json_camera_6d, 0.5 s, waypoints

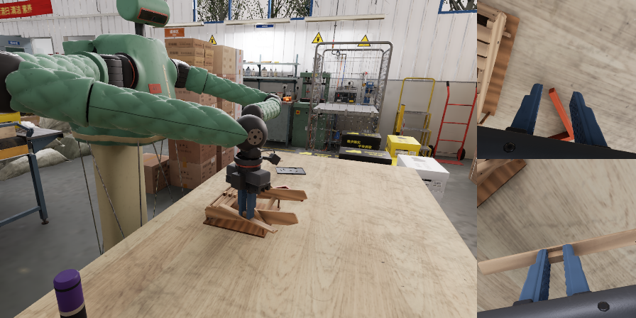R 21 138 725, -2 96 29, 72 22 -66, 17. L 50 26 1162, -2 96 29, 23 -28 93, 34. Camera 1248, 3 -96 -29
{"right": {"position": [0.021, 0.138, 0.725], "rotation": [0.694, -0.194, 0.693, 0.720, 0.218, -0.659], "gripper": 0.017}, "left": {"position": [0.050, 0.026, 1.162], "rotation": [-0.974, -0.087, 0.209, 0.226, -0.277, 0.934], "gripper": 0.034}}

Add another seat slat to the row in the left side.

{"right": {"position": [0.016, 0.105, 0.835], "rotation": [0.983, -0.029, 0.179, 0.180, 0.293, -0.939], "gripper": 0.000}, "left": {"position": [0.086, 0.000, 1.272], "rotation": [-0.995, -0.053, 0.084, 0.096, -0.290, 0.952], "gripper": 0.034}}
